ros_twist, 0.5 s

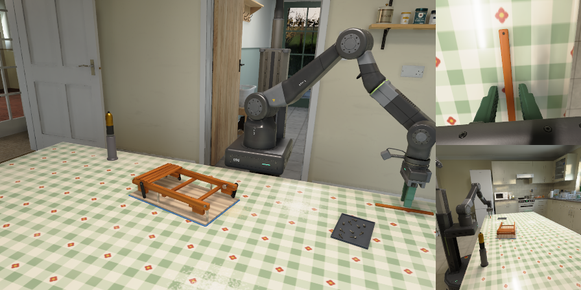R 319 550 34, 0 -1 -100, -100 -2 0, 30. Base. Camera 1383 274 504, -90 -32 -31, -34 94 3

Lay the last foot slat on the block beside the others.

twist: {linear: {x: 0.001, y: -0.002, z: -0.038}, angular: {x: 0.01, y: 0.00, z: 0.00}}
gripper: {position: 0.022}
cmd_vel: {linear: {x: 0.000, y: 0.000}, angular: {z: 0.000}}
